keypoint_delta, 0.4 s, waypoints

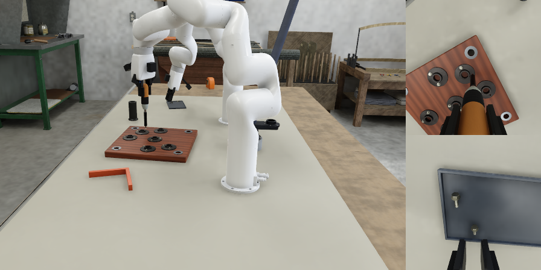R -180 520 2058, -29 96 -6, 28 3 -96, 18. L -236 356 1515, 0 100 1, 59 -1 81, 31. Camera 565, 1 34 94, 100 -2 0

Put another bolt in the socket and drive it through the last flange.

R500501499499500500499500500 L500499500493501491507500509
